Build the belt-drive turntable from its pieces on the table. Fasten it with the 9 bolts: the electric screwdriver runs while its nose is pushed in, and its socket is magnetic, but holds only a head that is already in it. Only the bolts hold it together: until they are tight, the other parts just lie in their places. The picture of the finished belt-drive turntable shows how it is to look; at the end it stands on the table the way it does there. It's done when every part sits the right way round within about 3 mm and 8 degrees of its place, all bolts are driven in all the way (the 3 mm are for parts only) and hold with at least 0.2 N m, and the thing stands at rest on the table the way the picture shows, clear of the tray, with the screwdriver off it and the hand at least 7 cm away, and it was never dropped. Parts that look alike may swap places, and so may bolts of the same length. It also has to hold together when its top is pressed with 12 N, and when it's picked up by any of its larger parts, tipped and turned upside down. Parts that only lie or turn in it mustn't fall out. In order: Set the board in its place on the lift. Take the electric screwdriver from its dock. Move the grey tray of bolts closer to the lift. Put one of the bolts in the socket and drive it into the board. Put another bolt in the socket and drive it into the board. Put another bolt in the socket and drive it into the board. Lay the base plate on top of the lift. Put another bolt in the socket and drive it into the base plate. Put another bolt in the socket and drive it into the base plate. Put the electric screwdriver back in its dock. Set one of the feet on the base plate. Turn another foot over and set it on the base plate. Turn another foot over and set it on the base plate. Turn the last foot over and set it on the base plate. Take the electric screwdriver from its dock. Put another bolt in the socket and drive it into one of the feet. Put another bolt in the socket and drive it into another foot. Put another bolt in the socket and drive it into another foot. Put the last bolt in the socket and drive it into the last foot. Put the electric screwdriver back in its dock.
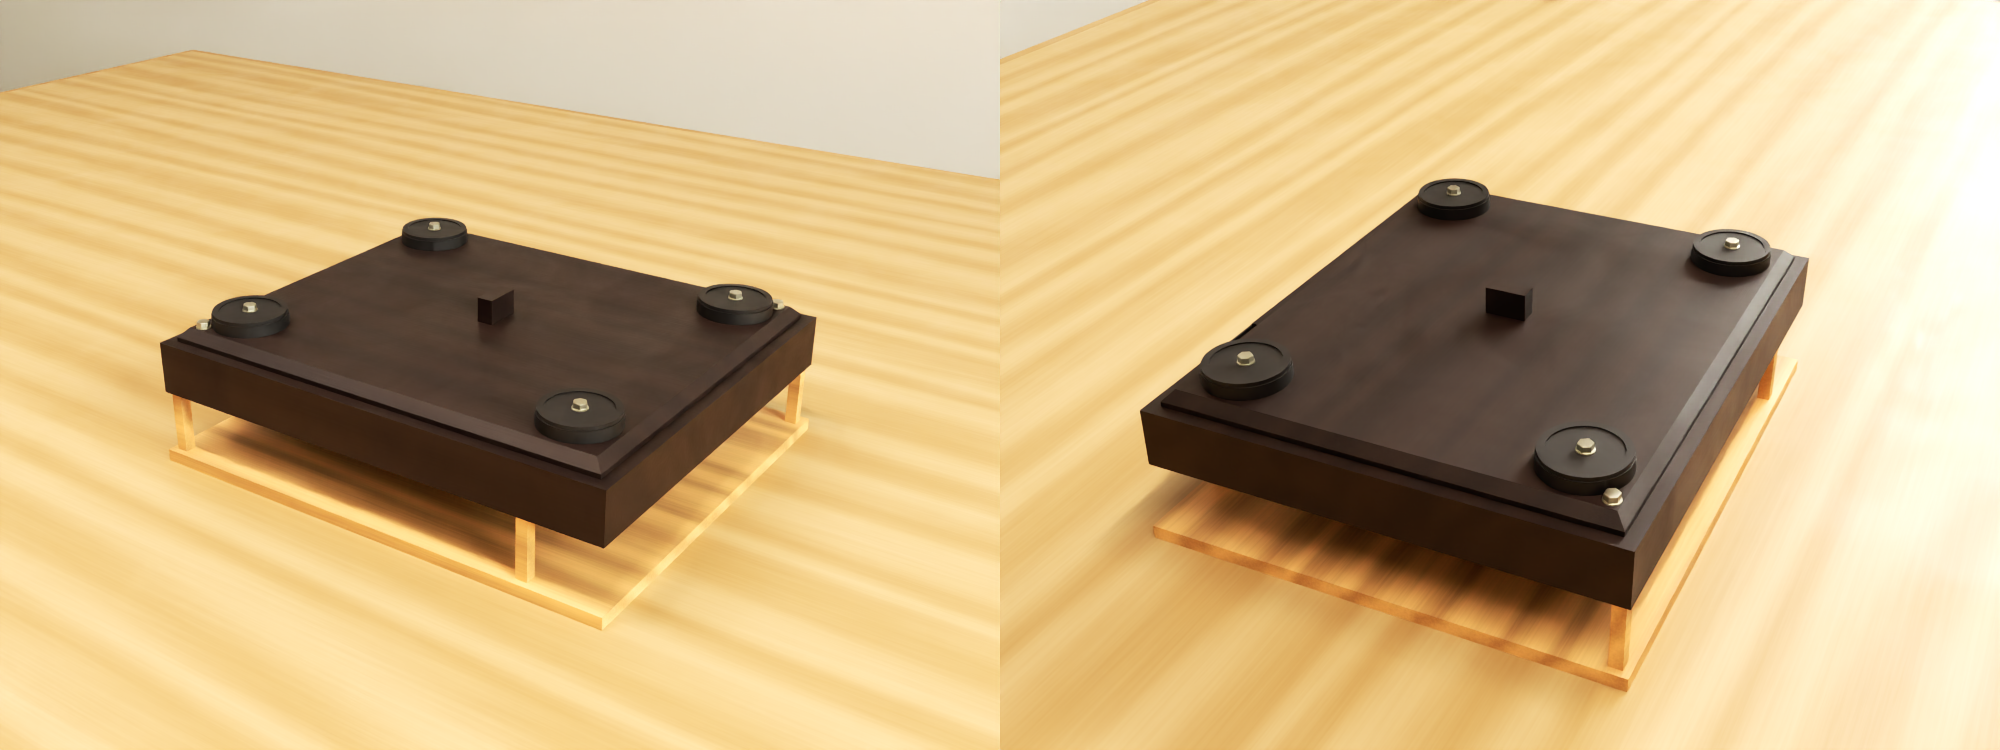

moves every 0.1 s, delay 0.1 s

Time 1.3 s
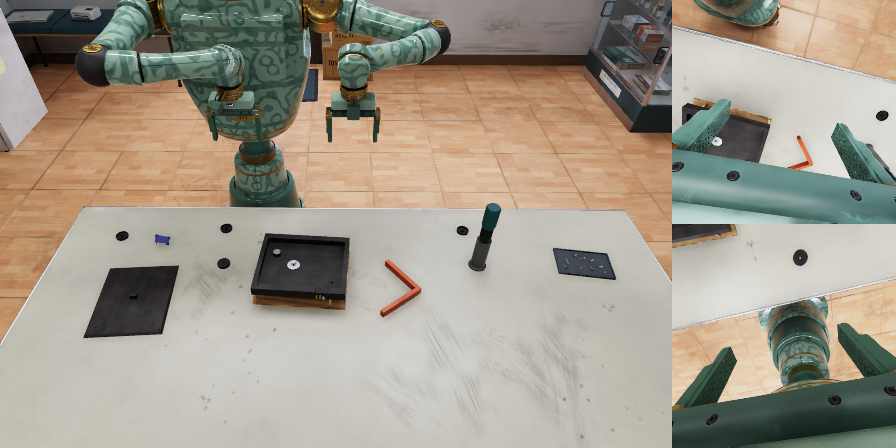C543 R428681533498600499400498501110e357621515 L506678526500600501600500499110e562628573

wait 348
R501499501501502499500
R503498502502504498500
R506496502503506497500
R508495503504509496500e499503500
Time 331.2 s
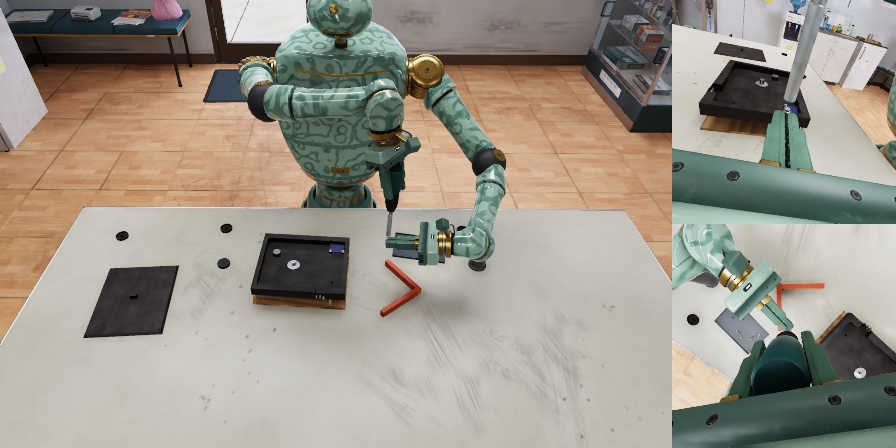C543 R529676465519597482433499425037e455638504 L527717466403515519519499598002e602697524

R498503503 L500499500
R498501502
L500499501
hold
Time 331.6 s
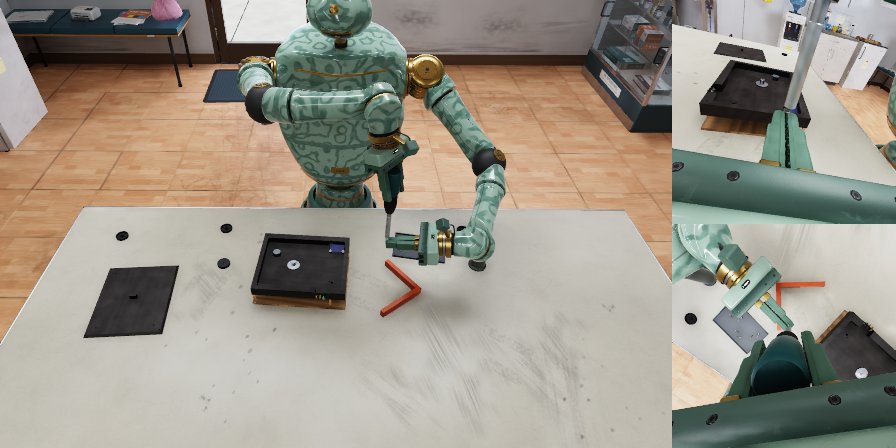C543 R528677466519597482433499425037e453639504 L527717466403515519519499598002e602697524

R500499501
hold
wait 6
R500500500
R500502500
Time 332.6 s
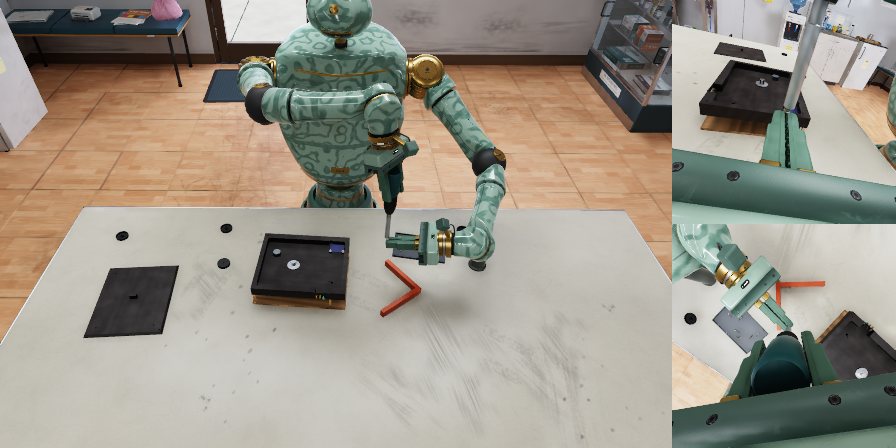C543 R528678466519597482433499425037e453639504 L527717466403515519519499598002e602697524

R500502501
R500502502
R499502502
R499503501 L500497500500500503500
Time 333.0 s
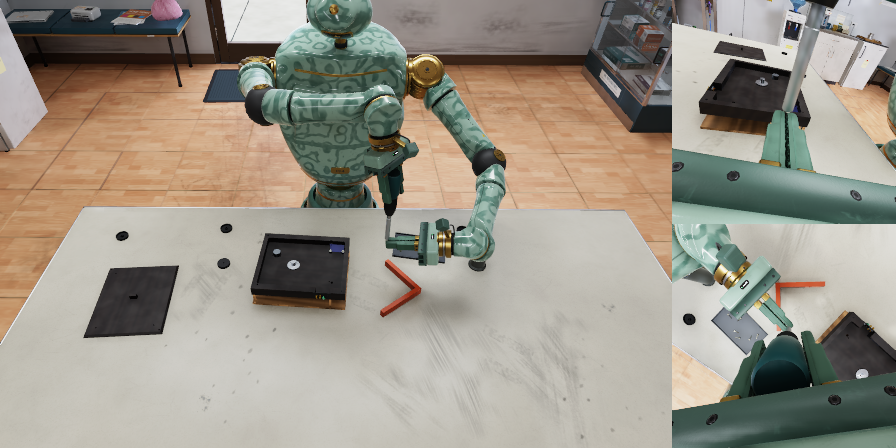C543 R528679466519596481433498425037e453639503 L527717466403516519519499598002e602697524

R499504500 L499497500501499506500
R500505501 L499497501501499508500
R500505502 L500496501501500509500
L500496501501500508500
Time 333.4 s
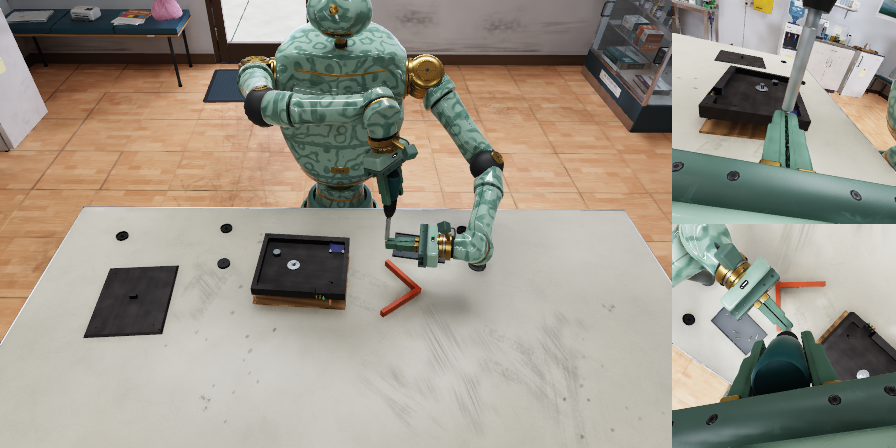C543 R528680466519596482433499425037e453640503 L527717466402508518518500598001e601698525

L499496500501500507500
L499496500501500505500
L500497500501500503500
R500500501
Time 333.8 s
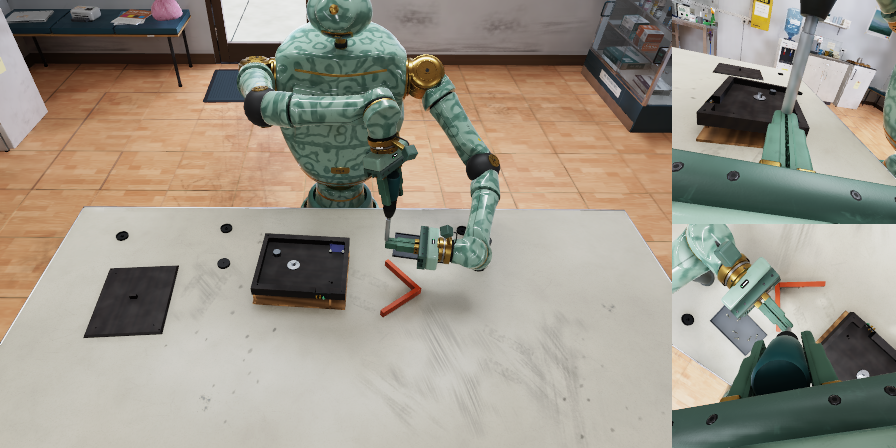C543 R528680466519596481433498425037e452640503 L527717466402500519519500598002e599700524

R500498501
hold
R501500502
hold
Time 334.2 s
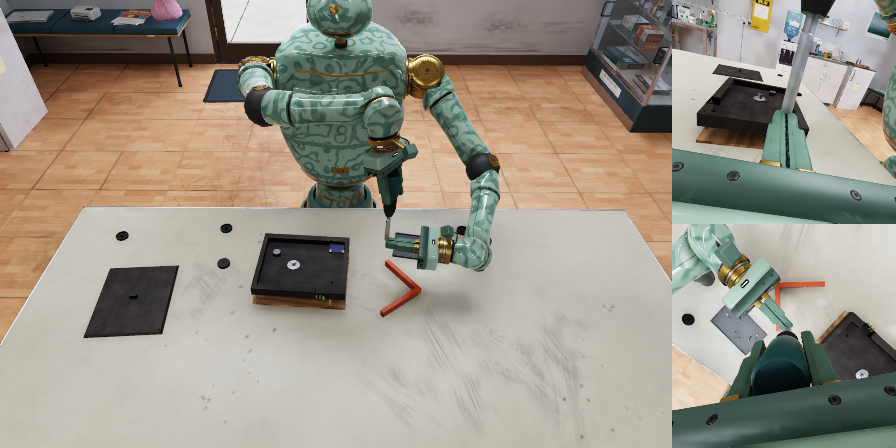C543 R528680466519596481433498425037e453640503 L527717466402500519519500598001e599700524

hold
hold
hold
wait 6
L499498501
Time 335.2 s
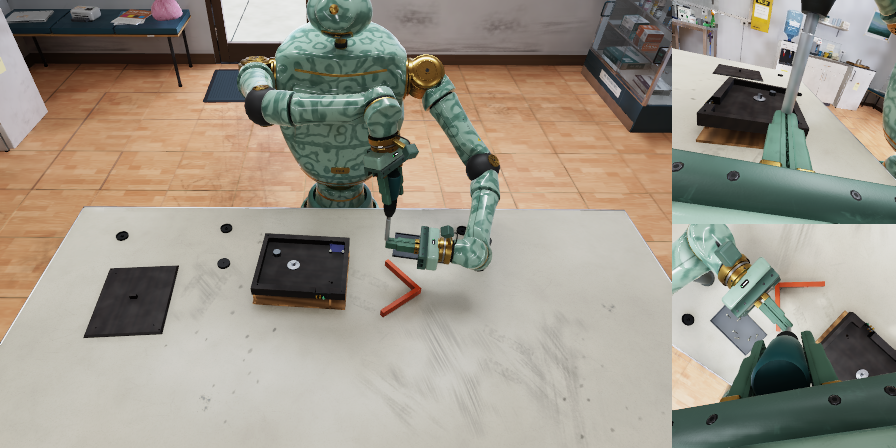C543 R528680466518597481433498425037e453640503 L527717466402500519519500598001e599700524

hold
hold
hold
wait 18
L500499501500500500514
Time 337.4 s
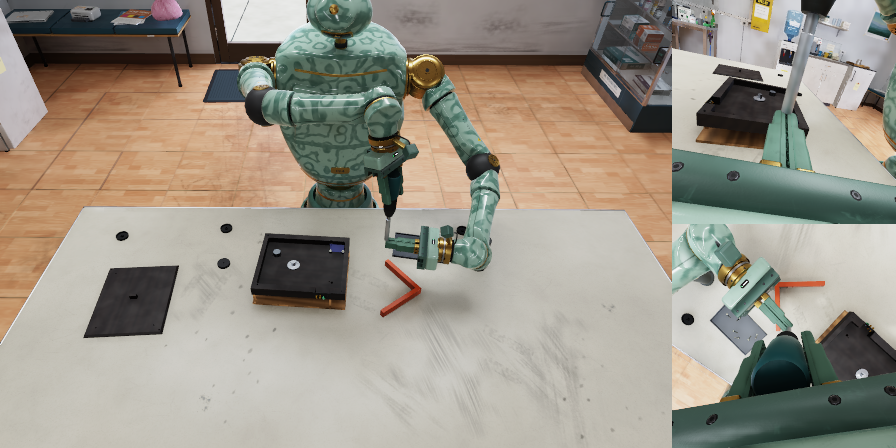C543 R528680466518597481433498425037e453640503 L527717466402500518518500598000e599701524

R500499502
R500498502
hold
hold
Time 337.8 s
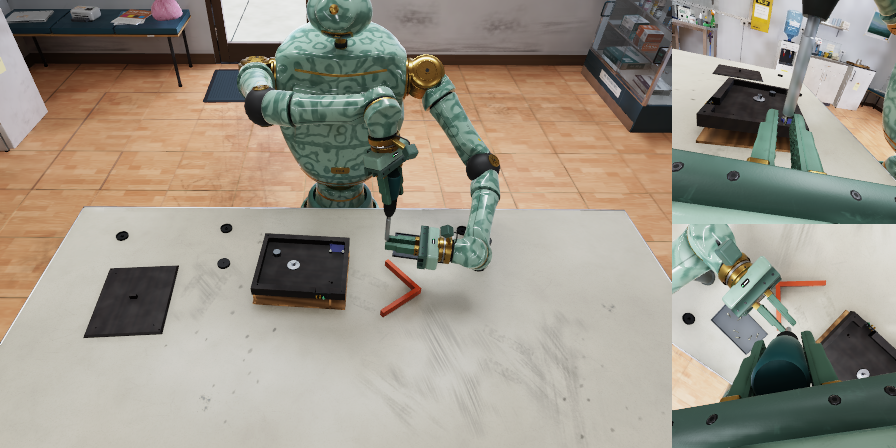C543 R528680466519597482433499425037e453640503 L527716466402500518518500598015e599700524

hold
L501500500
L505500499
L510499498500500500503
L518497497
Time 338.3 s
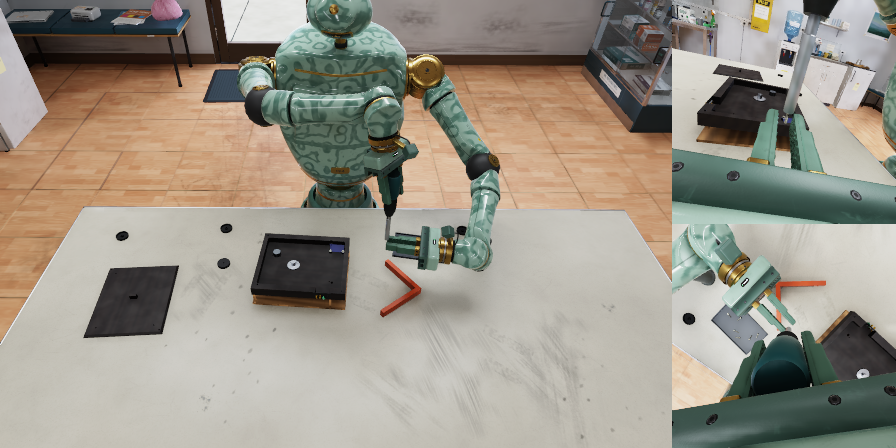C543 R528680466519597482433499425037e453640503 L528717466402500518518500598015e599700524

R498499501 L523494496500500500495
R495500503 L524488496
R488501506 L521484497
R479502510500501500500 L516486498
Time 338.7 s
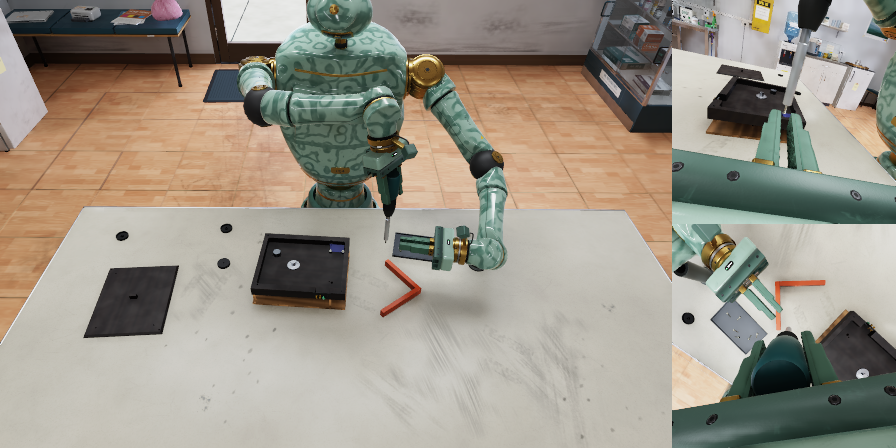C543 R528680466519597482433499425037e452640503 L537714464402499518518499598009e601697523

R470504514500502500500 L509491499
R463505518
R458505521501502501500
R455505522501503501500
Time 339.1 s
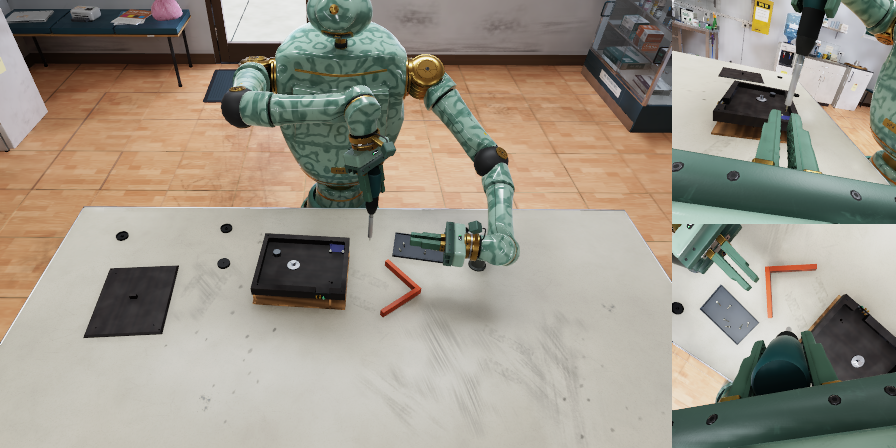C543 R516682472519596480432498427037e437640502 L542710463402500518518499598009e603695523

R456506521
R462508518501502500500
R471512514
R482516508500501501500
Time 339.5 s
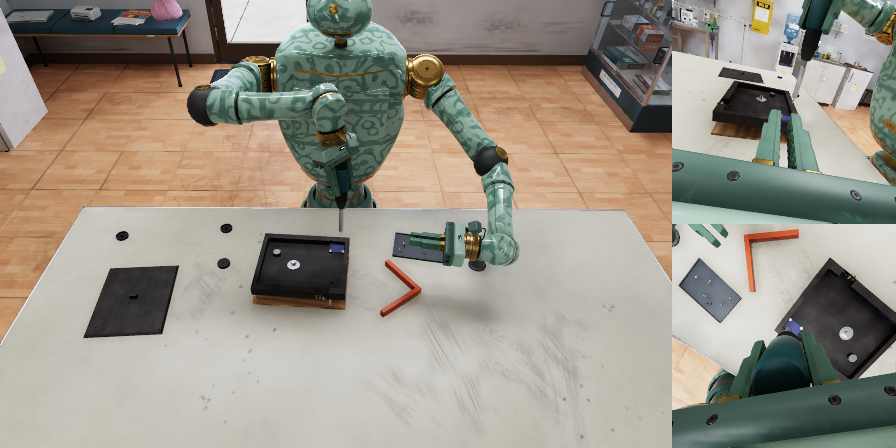C543 R498685481518596480429499429037e417640505 L542710463402499518518499598009e603695523

R492518503e492515500
R498515501
R499510501
hold
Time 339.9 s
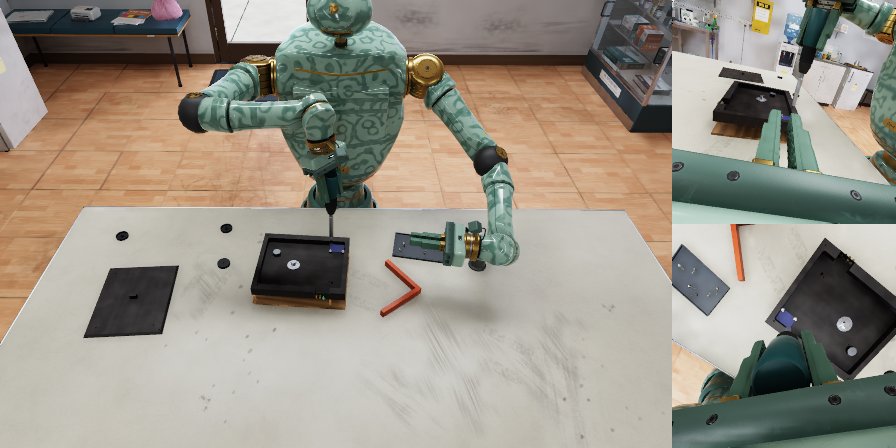C543 R493693482517597480429498430037e413646505 L542710463402499518518499598009e603694523

R500500501
hold
hold
hold
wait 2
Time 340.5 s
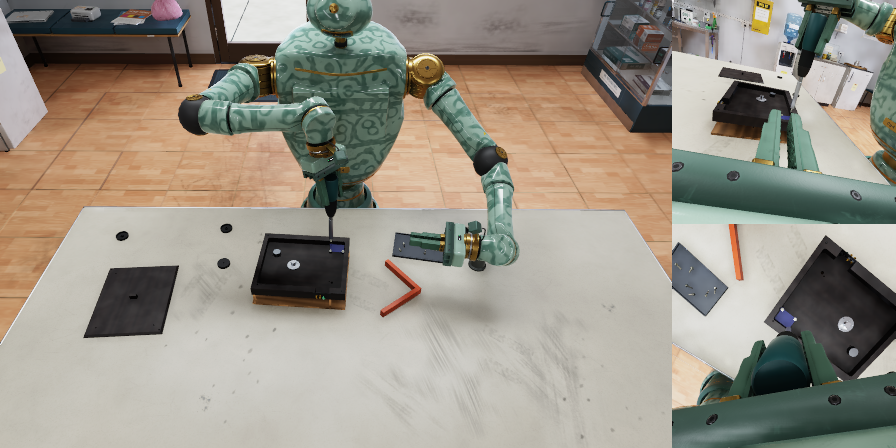C543 R493695482517597480429498430037e412647505 L542710463402499518518499598009e603694523

hold
hold
hold
hold
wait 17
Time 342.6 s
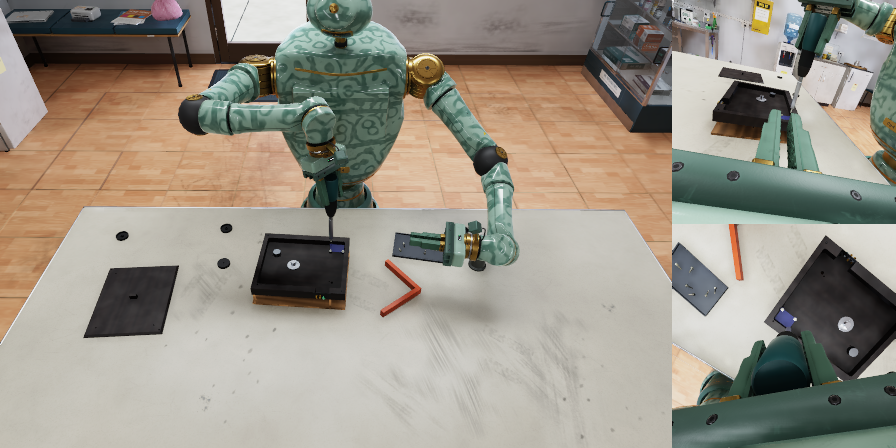C543 R493694482517597480429498430037e412647505 L542710463402499518518499598009e603694523

R500500501
R500501501
R500503502
R500503502
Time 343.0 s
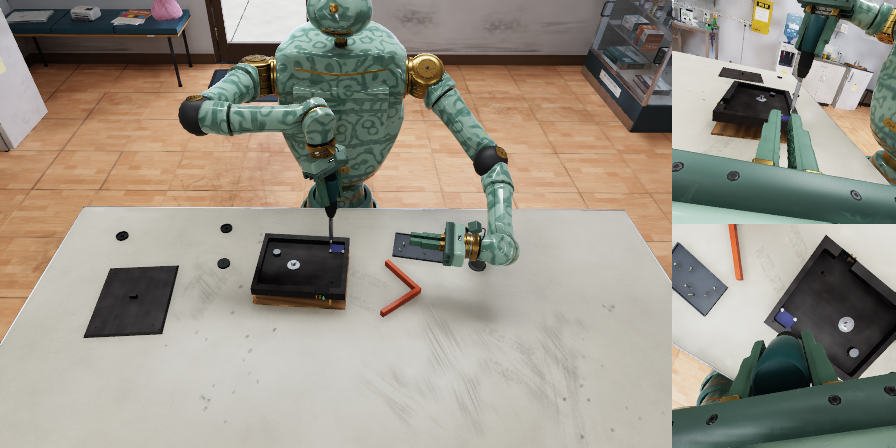C543 R493695483517597480429498430037e412647505 L542710463402499518518499598009e603694523

R500504502
R500504501
R500504501
R500503501
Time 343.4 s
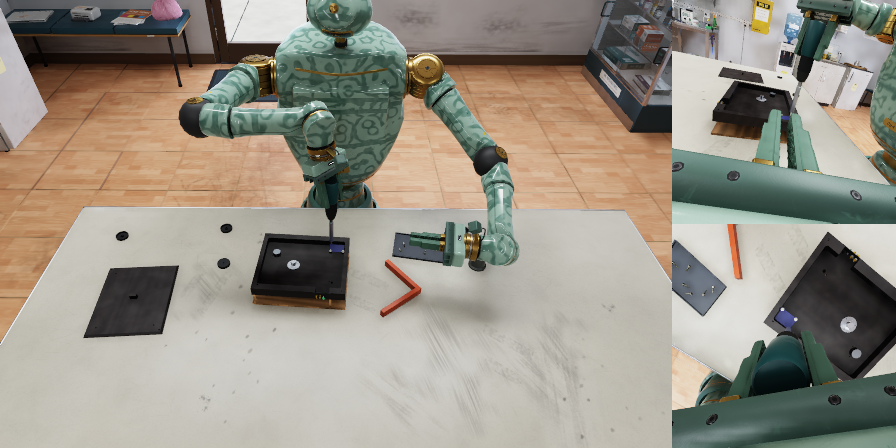C543 R493698483517597480429498430037e412649505 L542710463402499518518499598009e603694523

R500503501
R499503501
R500498501
hold
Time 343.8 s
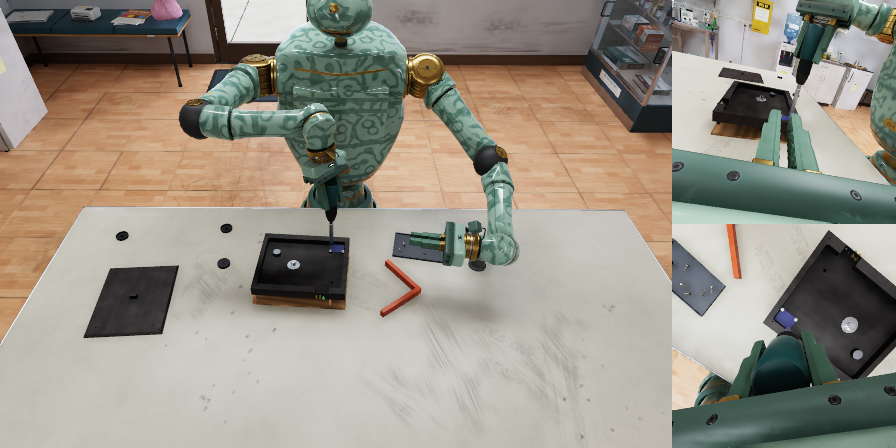C543 R493699483517596480429498430037e412650505 L542710463402499518518499598009e603694523

R500499500
hold
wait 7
R500500501
R500502501
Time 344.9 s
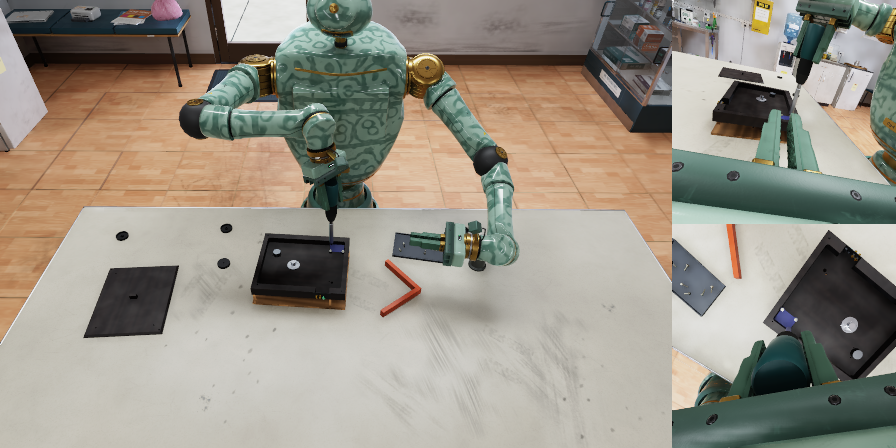C543 R493699483517597480429498430037e412649505 L542710463402499518518499598009e603694523

R500503501
R499504501
hold
hold
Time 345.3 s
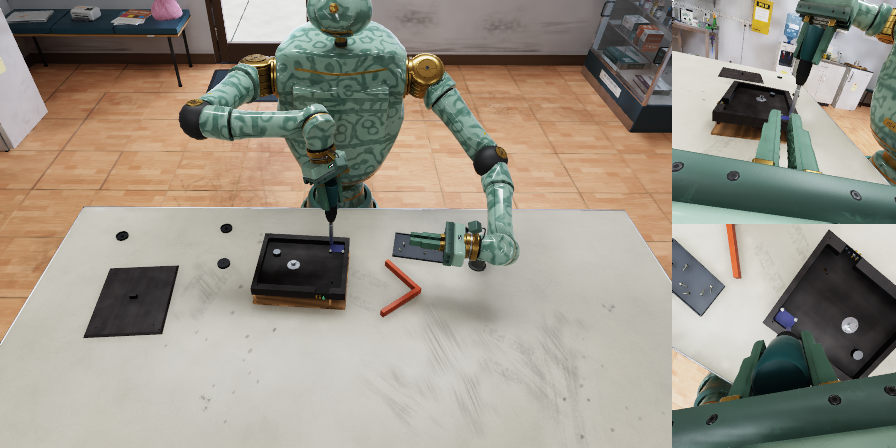C543 R493700483517596480429498430037e412650505 L542710463402499518518499598009e603694523

R500501501
hold
hold
R500502501e500497500
R500503501
